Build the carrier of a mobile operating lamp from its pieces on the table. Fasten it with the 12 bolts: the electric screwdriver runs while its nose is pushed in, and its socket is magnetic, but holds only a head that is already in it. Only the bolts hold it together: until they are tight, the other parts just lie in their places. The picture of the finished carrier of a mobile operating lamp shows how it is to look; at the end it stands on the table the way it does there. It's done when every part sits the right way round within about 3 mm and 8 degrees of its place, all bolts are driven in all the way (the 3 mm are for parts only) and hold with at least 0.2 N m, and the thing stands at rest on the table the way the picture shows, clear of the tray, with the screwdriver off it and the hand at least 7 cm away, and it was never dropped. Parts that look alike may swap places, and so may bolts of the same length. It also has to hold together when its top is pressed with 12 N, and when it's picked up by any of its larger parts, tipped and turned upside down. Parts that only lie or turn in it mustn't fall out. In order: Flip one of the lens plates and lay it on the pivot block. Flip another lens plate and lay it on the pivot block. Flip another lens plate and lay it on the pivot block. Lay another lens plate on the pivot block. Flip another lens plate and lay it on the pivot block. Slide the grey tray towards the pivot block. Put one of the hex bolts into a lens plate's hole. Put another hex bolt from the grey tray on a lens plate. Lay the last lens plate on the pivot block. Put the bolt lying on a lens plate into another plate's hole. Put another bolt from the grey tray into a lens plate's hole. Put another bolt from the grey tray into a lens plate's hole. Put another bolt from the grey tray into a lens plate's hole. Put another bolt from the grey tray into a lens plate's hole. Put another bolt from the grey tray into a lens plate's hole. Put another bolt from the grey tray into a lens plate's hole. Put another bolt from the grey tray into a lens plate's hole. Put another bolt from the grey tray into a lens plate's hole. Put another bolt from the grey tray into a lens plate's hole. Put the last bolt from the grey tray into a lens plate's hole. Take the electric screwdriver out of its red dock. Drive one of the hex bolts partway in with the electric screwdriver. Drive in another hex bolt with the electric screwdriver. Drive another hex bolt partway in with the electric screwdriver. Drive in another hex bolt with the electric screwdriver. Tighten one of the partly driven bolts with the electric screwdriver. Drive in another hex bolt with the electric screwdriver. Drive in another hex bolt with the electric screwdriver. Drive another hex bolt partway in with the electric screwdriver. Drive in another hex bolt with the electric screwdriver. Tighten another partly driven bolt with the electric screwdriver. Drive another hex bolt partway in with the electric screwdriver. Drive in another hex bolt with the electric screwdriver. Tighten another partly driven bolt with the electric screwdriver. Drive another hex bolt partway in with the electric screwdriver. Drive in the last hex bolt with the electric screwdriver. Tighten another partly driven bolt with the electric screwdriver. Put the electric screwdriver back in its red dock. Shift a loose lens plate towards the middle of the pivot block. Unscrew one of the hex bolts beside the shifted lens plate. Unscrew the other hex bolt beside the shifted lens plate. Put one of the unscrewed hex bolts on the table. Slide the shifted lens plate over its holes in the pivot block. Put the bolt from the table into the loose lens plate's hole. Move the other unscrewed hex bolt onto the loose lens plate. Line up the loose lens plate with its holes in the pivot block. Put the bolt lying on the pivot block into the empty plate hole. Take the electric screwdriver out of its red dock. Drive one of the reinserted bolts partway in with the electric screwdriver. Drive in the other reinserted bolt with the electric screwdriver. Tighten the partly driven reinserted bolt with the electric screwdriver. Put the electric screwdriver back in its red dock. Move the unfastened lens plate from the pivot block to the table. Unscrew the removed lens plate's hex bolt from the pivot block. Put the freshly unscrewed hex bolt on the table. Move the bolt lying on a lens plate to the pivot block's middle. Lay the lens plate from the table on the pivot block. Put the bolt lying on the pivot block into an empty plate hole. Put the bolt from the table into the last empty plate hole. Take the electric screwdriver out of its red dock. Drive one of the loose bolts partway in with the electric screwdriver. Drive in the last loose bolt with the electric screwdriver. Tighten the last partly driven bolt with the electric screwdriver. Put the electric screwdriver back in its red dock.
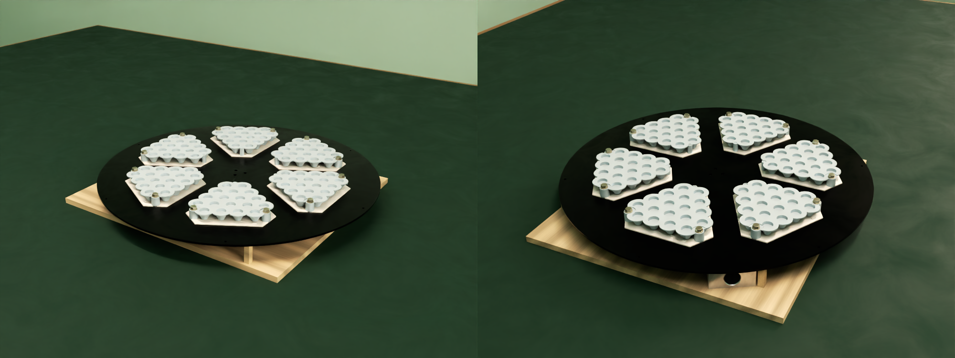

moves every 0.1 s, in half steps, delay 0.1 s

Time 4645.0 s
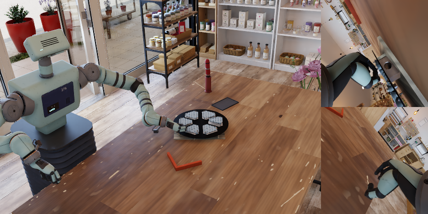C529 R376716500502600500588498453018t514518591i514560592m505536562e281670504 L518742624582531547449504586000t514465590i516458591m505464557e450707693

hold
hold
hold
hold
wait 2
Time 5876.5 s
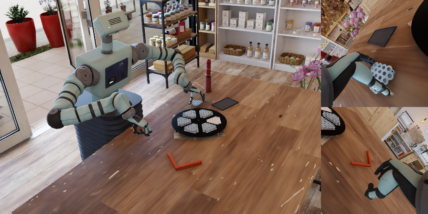C529 R463717574502600500589498454018t514518591i514560592m505536562e370683567 L543750712501600500406501467081t512508604i518413605m504412605e512696777

L499506501
L499496501
L499496501
hold
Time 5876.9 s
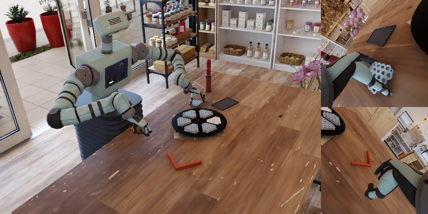C529 R463717574502600500589498454018t514518591i514560592m505536562e370683567 L543751712501600501406501467081t512508604i518413605m504412605e512696777

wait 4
Li500501500
Lt500495500i500508500m500506500
L499500501t500489500i500513500m500512500
L499502501t500487500i500513500m500512500
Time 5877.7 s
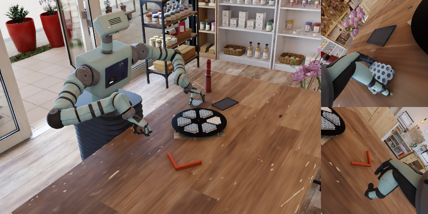C529 R463717574502600500589498454018t514518591i514560592m505536562e370683567 L543751712501600500406501467077t513506604i518418605m504415605e512696777

Lt500495501i501500500m500512500
Lt500498501i500501501m500505501
L500502500t500493501i499506501m499500500
Lt500491501i499509500m500499500
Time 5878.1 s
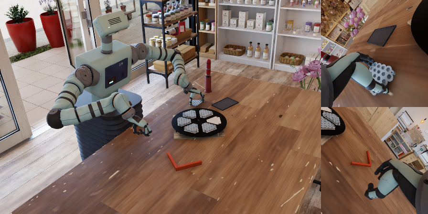C529 R463717574502600500589498454018t514518591i514560592m505536562e370683567 L543751712501600500406501467070t512504604i518421605m503422605e512696777

Lt501491501i499507500
Lm501500500
Li500505500
hold
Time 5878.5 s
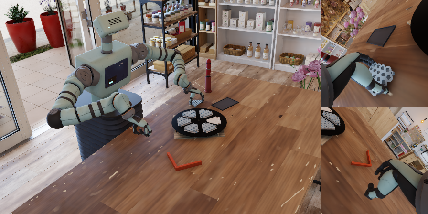C529 R463717574502600500589498454018t514518591i514560592m505536562e370683567 L543751712501600500406501467068t512503604i518423605m503421605e512696777

hold
hold
Li499505501
Li499504501
L500500503t502493501
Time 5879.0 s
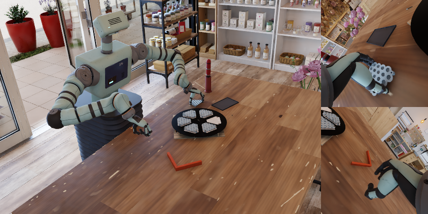C529 R463717574502600500589498454018t514518591i514560592m505536562e370683567 L543751712501600500406501467068t512503604i518423605m503421605e512696777

Li499504500
L501498501
L501492501t501494501
L499482501
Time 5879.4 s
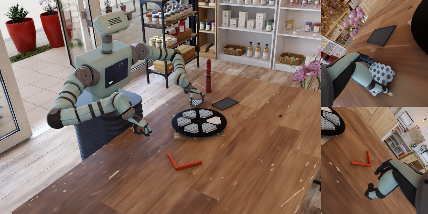C529 R463717574502600500589498454018t514518591i514560592m505536562e370683567 L543750712501600500406501467068t513503604i518423605m504421605e512695777

L499470501
L499458501
L497450503
L496444501
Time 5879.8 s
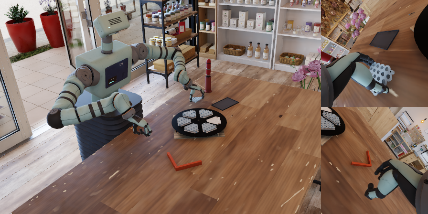C529 R463717574502600500589498454018t514518591i514560592m505536562e370683567 L543742712501600500406501467068t513503604i518423605m504421605e514690778

L496444501
L497456500t500495500
L497472500
L499486501501500501500
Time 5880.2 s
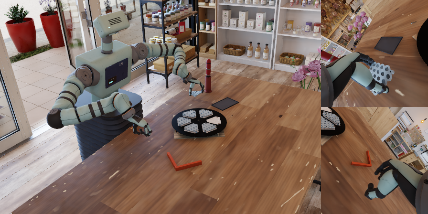C529 R463717574502600500589498454018t514518591i514560592m505536562e370683567 L543733712501600500406501467068t513503604i517423605m504421605e515684778

Lt499495501
hold
hold
hold
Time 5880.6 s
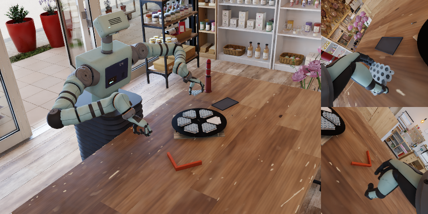C529 R463717574502600500589498454018t514518591i514560592m505536562e370683567 L543733712500600501406501467068t512503604i517423605m504421605e515684778

hold
Lt501495500
Li500502500
hold
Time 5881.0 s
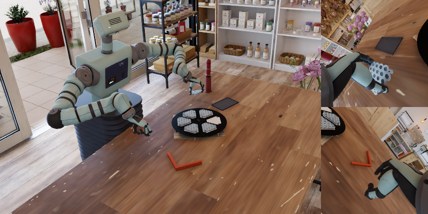C529 R463717574502600500589498454018t514518591i514560592m505536562e370683567 L543733712500600501406501467066t512502604i518424605m504421605e515684778

hold
hold
Lt500497501
hold
hold
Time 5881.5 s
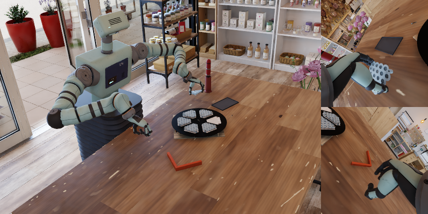C529 R463717574502600500589498454018t514518591i514560592m505536562e370683567 L543733712500600501406501467067t512502604i518424605m504421605e515684778

hold
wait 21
B500495500
B501483500
B501469500
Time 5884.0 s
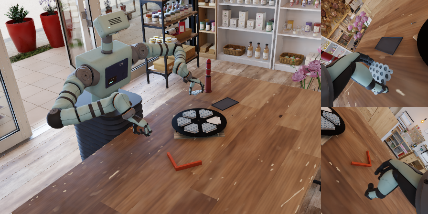C529 R463717573501600499589498454018t514518591i514560592m505536562e368683564 L542733712500600500406500467067t512502604i518424605m504421605e514684775

B501457500
B502449500
B502444500
B501443500
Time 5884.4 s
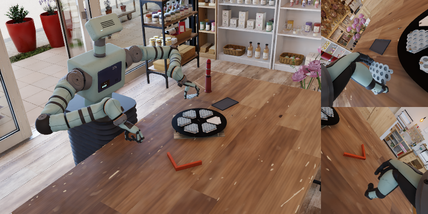C529 R451717555502600500589498454018t514518591i514560592m505536562e355683546 L530733694501600501406501467067t512502604i518424605m504421605e501684757

B501447500
B502456500
B502468500
Lt501496500 B501482500
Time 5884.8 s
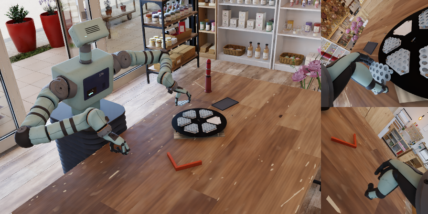C529 R438717537502600500589498454018t514518591i514560592m505536562e345683530 L517732676501600501406501467067t512502604i518424605m504421605e490684741

hold
hold
hold
hold
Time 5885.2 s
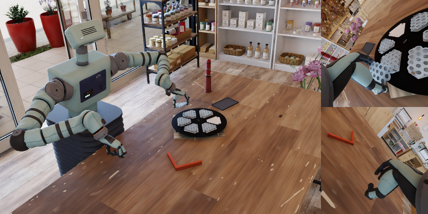C529 R437717537502600499589498454018t514518591i514560592m505536562e344683529 L516733675500600501406501467066t513501604i518424605m504421605e489684740

hold
hold
Lt500497501
hold
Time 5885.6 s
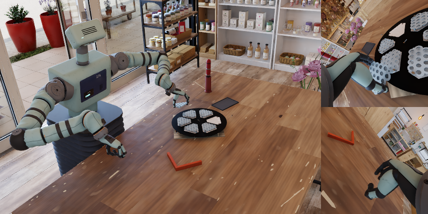C529 R437717536502600500589498454018t514518591i514560592m505536562e344683529 L516733674500600501406501467066t513501604i518424605m504421605e489684740

hold
hold
hold
hold
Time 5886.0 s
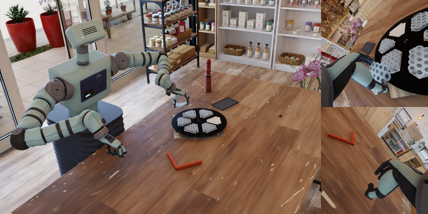C529 R437717536502600500589498454018t514518591i514560592m505536562e344683529 L516733675500600501406501467067t513502604i518424605m504421605e489684740

hold
L501496499
L510496496500496500500
L520498489500490500500
